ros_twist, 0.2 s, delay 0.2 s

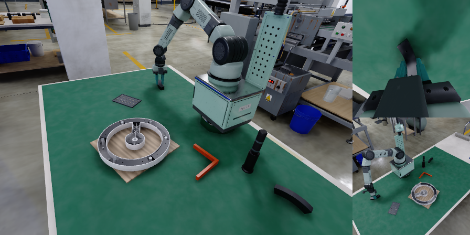R 90 -517 32, 0 0 -100, 95 -30 0, 28. Camera 659 572 616, -45 -67 -58, -85 52 6

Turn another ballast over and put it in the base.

twist: {linear: {x: 0.115, y: 0.108, z: 0.063}, angular: {x: 0.00, y: 0.02, z: 0.10}}
gripper: {position: 0.000}
